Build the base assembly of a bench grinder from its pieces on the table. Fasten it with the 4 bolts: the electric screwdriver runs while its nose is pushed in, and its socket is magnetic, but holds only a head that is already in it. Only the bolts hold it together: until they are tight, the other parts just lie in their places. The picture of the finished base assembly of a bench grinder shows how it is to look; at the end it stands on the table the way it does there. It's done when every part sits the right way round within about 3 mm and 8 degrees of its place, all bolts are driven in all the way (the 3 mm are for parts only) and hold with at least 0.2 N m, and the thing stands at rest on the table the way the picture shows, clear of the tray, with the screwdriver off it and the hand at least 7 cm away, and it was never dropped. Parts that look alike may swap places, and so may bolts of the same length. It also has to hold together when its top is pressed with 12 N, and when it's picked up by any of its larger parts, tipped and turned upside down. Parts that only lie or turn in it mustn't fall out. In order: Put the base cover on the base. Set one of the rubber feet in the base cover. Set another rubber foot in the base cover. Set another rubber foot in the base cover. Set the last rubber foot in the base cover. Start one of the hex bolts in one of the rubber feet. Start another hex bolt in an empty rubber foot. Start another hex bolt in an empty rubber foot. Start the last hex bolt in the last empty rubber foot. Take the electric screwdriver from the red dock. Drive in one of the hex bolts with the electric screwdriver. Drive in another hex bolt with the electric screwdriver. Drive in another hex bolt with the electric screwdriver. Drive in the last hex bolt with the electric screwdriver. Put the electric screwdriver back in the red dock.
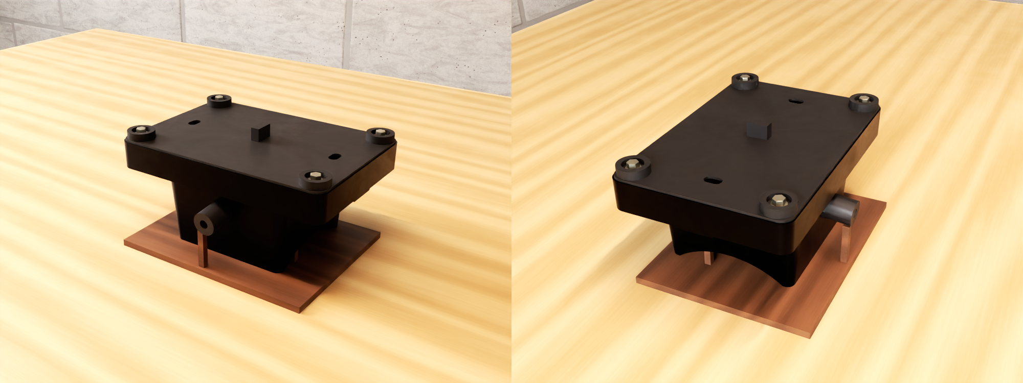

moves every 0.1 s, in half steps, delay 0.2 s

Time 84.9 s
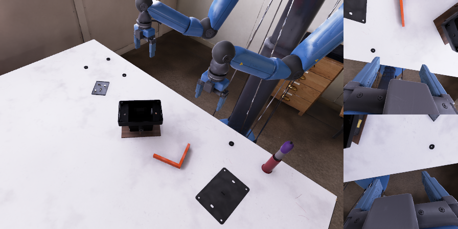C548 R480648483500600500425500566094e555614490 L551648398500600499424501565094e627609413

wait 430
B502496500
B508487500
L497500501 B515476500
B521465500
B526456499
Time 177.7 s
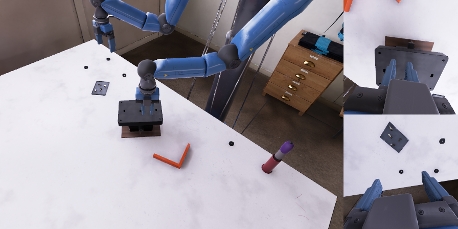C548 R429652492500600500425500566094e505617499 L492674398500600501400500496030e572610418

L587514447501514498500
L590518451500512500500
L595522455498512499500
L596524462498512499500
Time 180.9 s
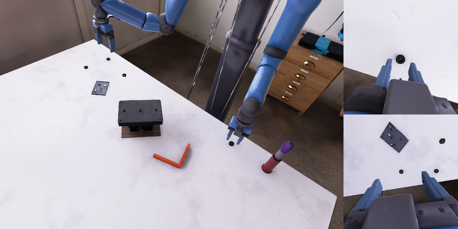C548 R429652493500600500425500566094e505617499 L593701389501600500412501547040e629618455

L499524497
L498520499
L500514500
hold
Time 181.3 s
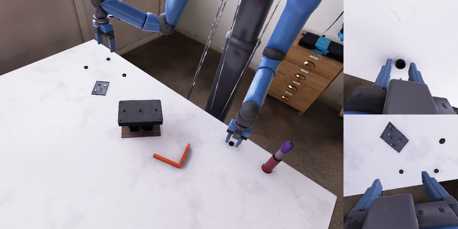C548 R429652492500600500425500566094e505617499 L593707388501600500412501547040e628619453

L500500500
L500498500500500500460
hold
hold
L500500500
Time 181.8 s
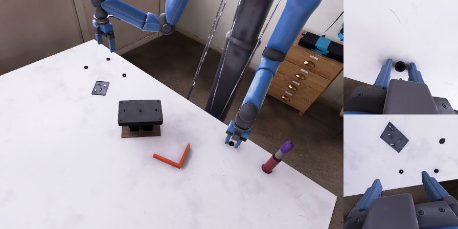C548 R429652493500600500425500566094e505617499 L592708388501600500412501547040e628619453

hold
hold
hold
hold
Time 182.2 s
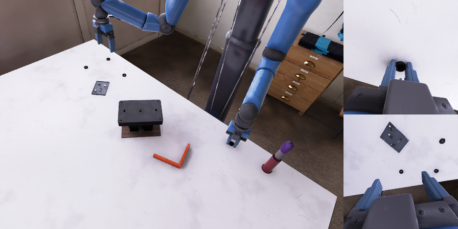C548 R429652493500600500425500566094e505617499 L592708388501600500412501547024e628619453

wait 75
R501506503500504500460 L500494500
R504518506500508500460 L500482500
R507536514500514500460 L491468496500504500500
R513552521500522500500 L473456486500508500500
R517566525500530500460 L450458475500516500500
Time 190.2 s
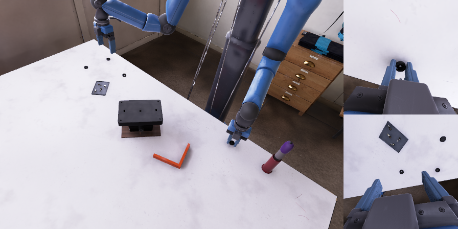C548 R429656494501600500429500570081e506618500 L592704388501600500412501548024e629618453

R523578528500534500473 L424474468500522500500
R527584528500536500500 L411484469500526500500
R529584528501538503500 L409486474502526501500
R533582528501538503500 L407482482502524501500
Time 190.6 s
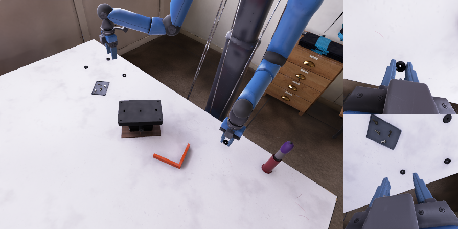C548 R434673500501600500449501586053e513620501 L577697381501600499421501561024e625621442

R541580527500536500500 L406478489500524500500
R538576523500530500500 L406476495500524500500
R528570517500522500500 L406474504502524501500
R516556507500514500500 L407472511501524503500
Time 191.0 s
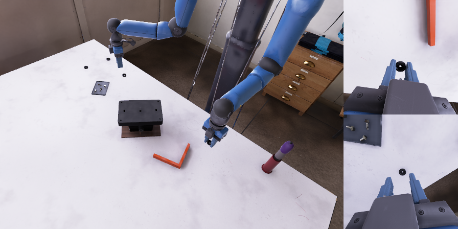C548 R442691506500600500474500597040e521621502 L556693379502600499434502575024e615622430

R505540502 L407470517499522502500
R502522501 L411468523500522500500
L415466528502522501500
R500500500 L419464534502520501500
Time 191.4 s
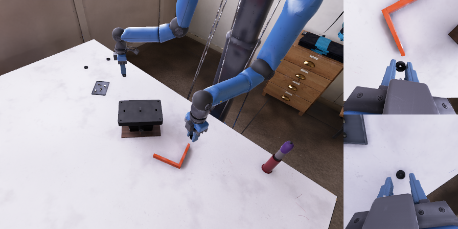C548 R444701507501600500480500598040e521621502 L535686382501600499448502585024e603621423

L421462539500520500500
L421462544500520500500
L428464544502518501500
L434464545502518501500
